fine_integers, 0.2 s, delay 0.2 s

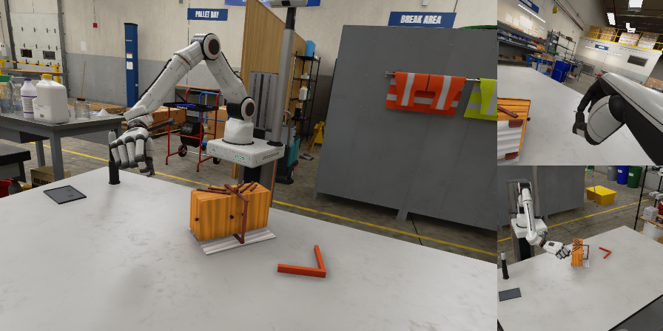R 740 161 190, 17 56 -81, 74 47 48, 0, tips 24 55 155, 26 76 157, 9 62 101, -14 58 90, -30 57 81. Base. Camera 1247 837 503, -81 -51 -30, -56 82 10
74005,16146,18977,-12694,-26110,-9187,0,2398,5531,15469,2631,7576,15679,917,6175,10069,-1421,5776,8963,-3025,5660,8083,0,0,0

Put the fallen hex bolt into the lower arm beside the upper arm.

79191,10741,16773,-17064,-25643,-9413,46,2409,5581,15427,2621,7432,15600,913,6172,10107,-1424,5727,8979,-3006,5616,8119,2,-8,0
